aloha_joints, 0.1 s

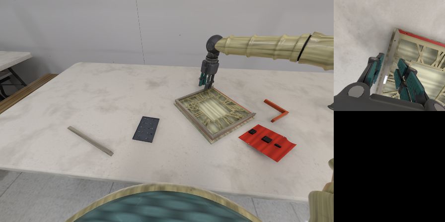R joints 116 34 63 88 -68 -80 -78, 828 -159 836, 0 0 -100, -81 -58 0, 38. Torso joints 412. Base. Head 6 44. Camera 132 8 1263, 71 8 -70, 11 -99 0
[2.023, 0.590, 1.100, 1.542, -1.187, -1.392, -1.368, 0.34, 0.412, 0.000, 0.000, 0.000, 0.109, 0.775]

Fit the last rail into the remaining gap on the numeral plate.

[2.062, 0.574, 1.102, 1.591, -1.160, -1.396, -1.261, 0.32, 0.412, 0.000, 0.000, 0.000, 0.109, 0.776]
